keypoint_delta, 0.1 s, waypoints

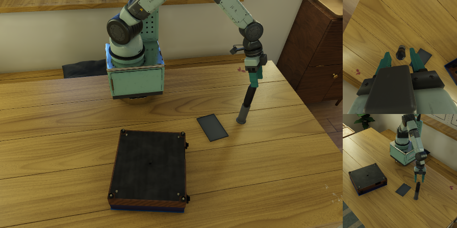R 391 714 876, 32 93 -18, -48 -1 -88, 53. Camera 973, 3 73 68, 100 -5 0

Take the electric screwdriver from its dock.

R500505500501499500500500500
